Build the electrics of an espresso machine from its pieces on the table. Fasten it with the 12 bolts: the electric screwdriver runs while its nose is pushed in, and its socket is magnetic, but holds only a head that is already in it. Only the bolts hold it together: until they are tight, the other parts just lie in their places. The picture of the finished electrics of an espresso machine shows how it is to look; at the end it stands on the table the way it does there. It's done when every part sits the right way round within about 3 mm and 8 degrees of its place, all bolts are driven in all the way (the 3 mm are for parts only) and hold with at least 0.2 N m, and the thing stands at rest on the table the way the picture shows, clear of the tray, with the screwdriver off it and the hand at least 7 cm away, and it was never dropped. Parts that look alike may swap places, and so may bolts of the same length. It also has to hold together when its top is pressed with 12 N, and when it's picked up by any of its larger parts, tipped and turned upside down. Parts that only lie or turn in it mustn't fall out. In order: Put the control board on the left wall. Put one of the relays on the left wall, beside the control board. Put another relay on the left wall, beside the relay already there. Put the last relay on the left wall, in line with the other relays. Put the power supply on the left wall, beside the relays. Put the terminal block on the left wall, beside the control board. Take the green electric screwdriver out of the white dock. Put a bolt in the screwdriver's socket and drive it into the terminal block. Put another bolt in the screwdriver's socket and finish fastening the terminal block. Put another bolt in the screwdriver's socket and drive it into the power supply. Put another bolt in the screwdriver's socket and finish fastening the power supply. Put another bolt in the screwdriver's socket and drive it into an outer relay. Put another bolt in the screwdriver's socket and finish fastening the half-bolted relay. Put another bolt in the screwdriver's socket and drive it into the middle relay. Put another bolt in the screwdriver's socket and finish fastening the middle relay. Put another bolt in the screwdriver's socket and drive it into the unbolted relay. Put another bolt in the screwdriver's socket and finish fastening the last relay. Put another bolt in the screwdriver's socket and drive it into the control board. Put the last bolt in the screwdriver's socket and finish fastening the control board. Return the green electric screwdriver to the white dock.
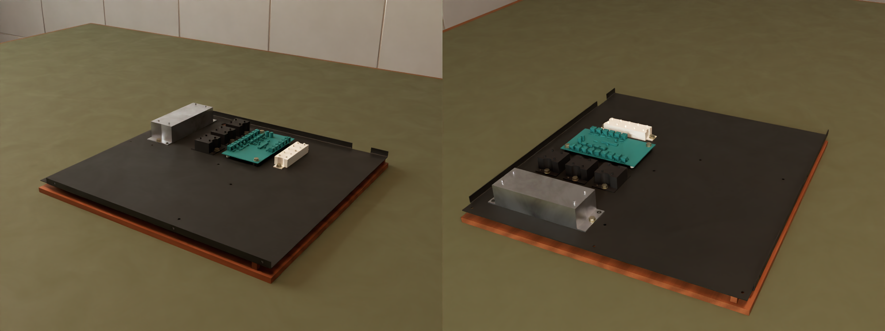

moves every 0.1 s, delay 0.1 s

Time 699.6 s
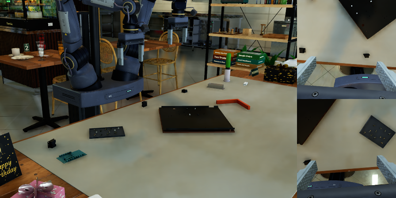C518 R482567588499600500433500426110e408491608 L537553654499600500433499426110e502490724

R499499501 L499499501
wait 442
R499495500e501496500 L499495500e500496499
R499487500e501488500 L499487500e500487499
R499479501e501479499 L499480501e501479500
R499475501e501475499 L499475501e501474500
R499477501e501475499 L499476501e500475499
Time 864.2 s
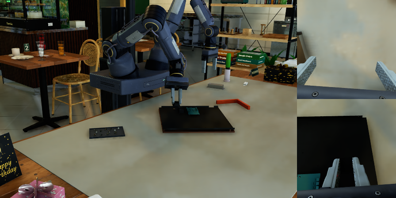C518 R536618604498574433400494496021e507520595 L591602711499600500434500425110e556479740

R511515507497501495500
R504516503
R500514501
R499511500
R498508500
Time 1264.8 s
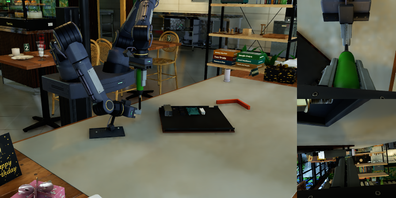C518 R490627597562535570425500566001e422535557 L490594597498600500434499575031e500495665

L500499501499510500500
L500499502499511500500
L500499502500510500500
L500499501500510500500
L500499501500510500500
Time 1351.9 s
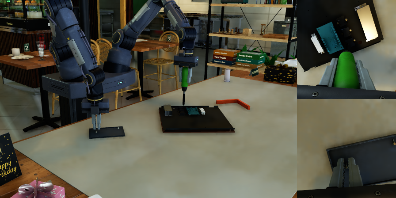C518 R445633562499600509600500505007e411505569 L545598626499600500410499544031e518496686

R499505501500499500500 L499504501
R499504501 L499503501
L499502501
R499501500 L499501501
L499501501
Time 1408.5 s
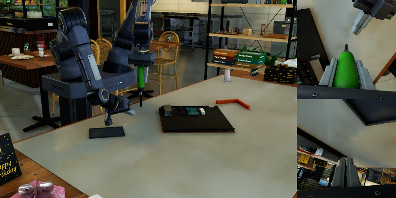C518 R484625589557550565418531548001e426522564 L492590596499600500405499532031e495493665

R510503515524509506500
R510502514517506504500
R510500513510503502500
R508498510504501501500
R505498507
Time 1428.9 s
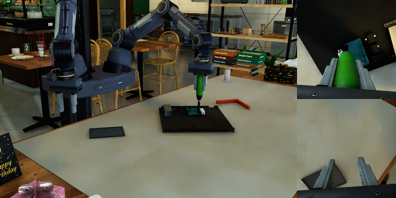C518 R424603530500600500402500521040e417490587 L561602607499600500410500544031e524514670

L499505501
hold
hold
hold
L499505501
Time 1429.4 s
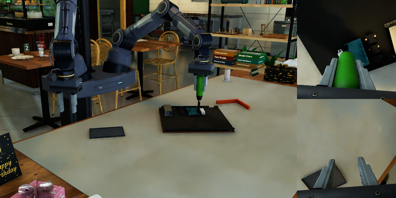C518 R424603530500600500402500521040e417490587 L561603607499600500410500544031e524514670

hold
hold
hold
hold
hold
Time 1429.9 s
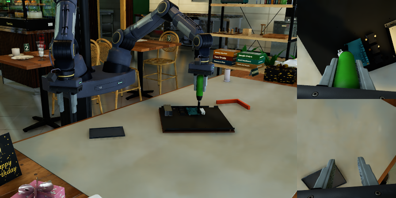C518 R424603530500600500402500521040e417490587 L561603607499600500410500544031e524514670

hold
L499505501
hold
hold
hold
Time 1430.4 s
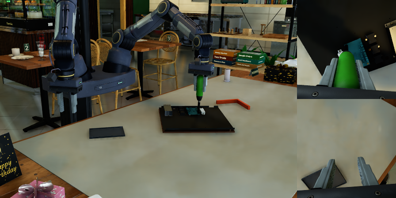C518 R424603530500600500402500521040e417490587 L561603607500600500410500544031e524514670

hold
hold
hold
hold
hold
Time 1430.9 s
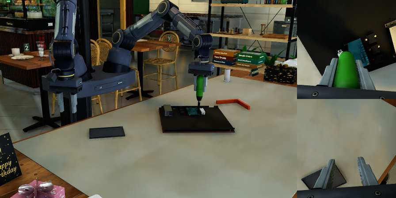C518 R424603530500600500402500521040e417490587 L561604607499600500410500544031e524514670

hold
hold
hold
hold
hold
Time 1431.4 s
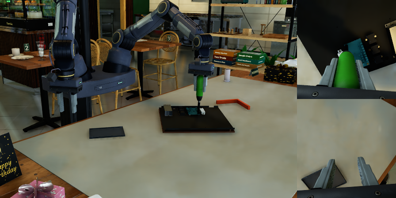C518 R424603530500600500402500521040e417490587 L561604607500600500410500544031e524514670

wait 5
L499503501
L499502501
L499499501
L499496501
L499492501
L499486501
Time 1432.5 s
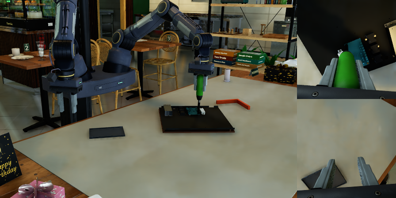C518 R424603530500600500402500521040e417490587 L561603607500600500410500544031e524514670

L499479501
L499480502
L499485502
L500489501
L500493501
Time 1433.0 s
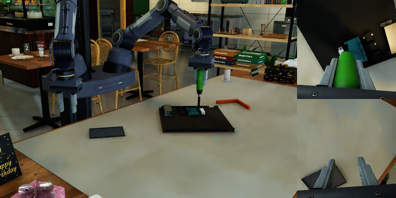C518 R424602530500600500402500521040e417490587 L561595608499600500410500544031e523510672

hold
hold
hold
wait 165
L499496501
L499493501
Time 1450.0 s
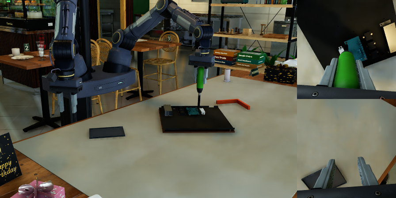C518 R424603530500600500402500521040e417490587 L561594608499600500410500544031e523510672

L499489501
L499486501
L500487501
L500490500
L499493501
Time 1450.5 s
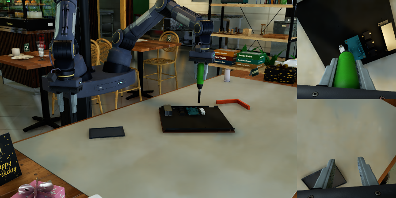C518 R424603530500600500402500521040e417490587 L561589607499600500410500544031e522508673

L499496501
hold
hold
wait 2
B502504500
B508515500
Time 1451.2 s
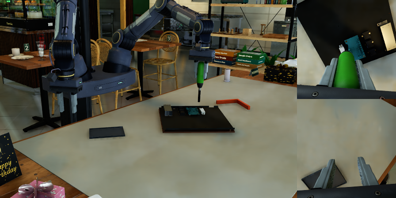C518 R424603530500600500402500521040e417490587 L561588607499600500410500544031e522508673

B515528500
B521539500
B525546500
B528552500
B527551500
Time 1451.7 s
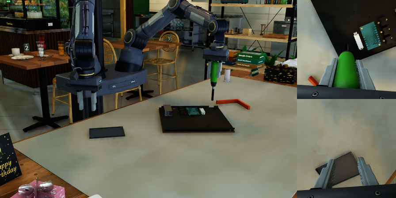C518 R445603537500600500402500521040e435490593 L581588615499600500410500544031e539508679

B525548500
B521539500
B516529500
B509518500
hold
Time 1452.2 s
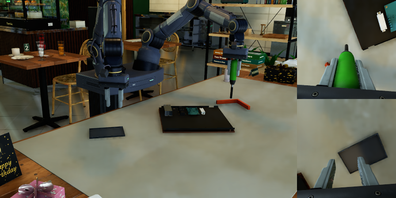C518 R468602546500600500402500521040e459490602 L605588623499600499410499544031e564508688

hold
hold
hold
hold
hold
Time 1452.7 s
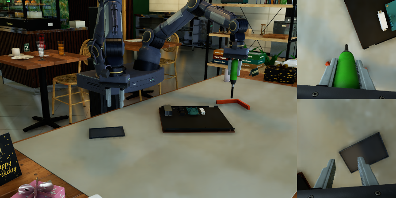C518 R468603546500600500402500521040e460490603 L605588623499600500410500544031e565508689

hold
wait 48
L500498504500499500500
L501498510500497500500
L503497520500494500500
L505496531500490500500
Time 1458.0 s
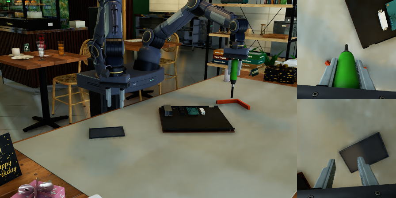C518 R468603546500600500402500521040e460490603 L605587625499600500410500543031e565507690

L507495540500487500500
L508495547500486500500
L509495550500485500500
L509495550500484500500
L509495550500484500500
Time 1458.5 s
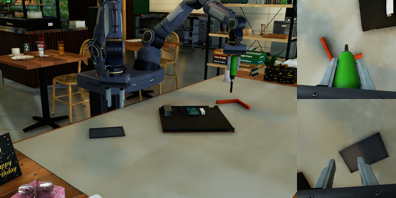C518 R468602546500600500402500521040e460490603 L609586646500600499402500520031e564498705

L509495550500484500500
L508495552500483500500
L507494551500484501500
L509494551500484500500
L510495550501484500500
